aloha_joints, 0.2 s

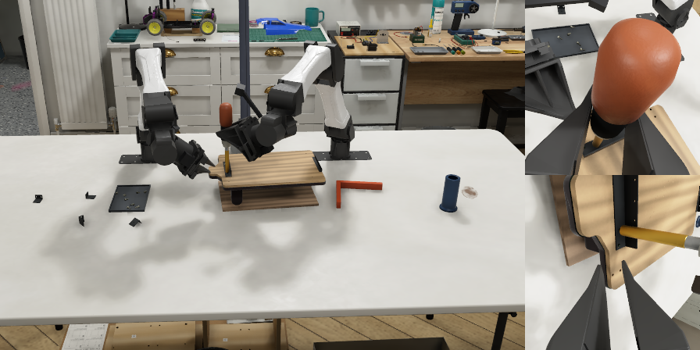R joints 12 28 83 70 41 -5, 372 -106 118, -17 74 -65, -20 62 75, 17. L joints 31 32 74 67 28 98, 343 -67 207, -40 -79 -47, -89 45 1, 29. Camera 1876 -40 835, -90 5 -44, 5 100 0
[0.538, 0.551, 1.294, 1.173, 0.491, 1.718, 0.39, 0.207, 0.490, 1.452, 1.227, 0.714, -0.092, 0.23]

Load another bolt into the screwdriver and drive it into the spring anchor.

[0.538, 0.554, 1.293, 1.174, 0.490, 1.718, 0.26, 0.207, 0.490, 1.452, 1.227, 0.714, -0.092, 0.23]
